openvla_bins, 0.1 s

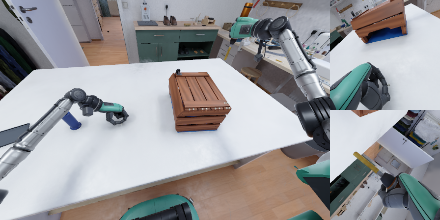R 364 -410 572, 27 -62 74, -96 -12 25, 0, tips 34 64 102, 20 39 66, 6 38 66, -9 34 62, -22 32 59. L -222 67 560, 9 80 60, -80 42 -43, 0, tips 18 -40 106, 19 -52 108, 6 -45 64, -10 -42 57, -22 -41 52. Base. Head -14 37. Camera 1243, 4 -67 -74

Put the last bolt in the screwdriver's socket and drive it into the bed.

128 128 128 128 128 128 0 128 128 128 128 128 128 128 128 128 128 128 128 128 128 128 127 127 129 129 116 115 0 128 128 128 128 128 128 128 128 128 128 128 128 128 128 128 128 128 128 128 128
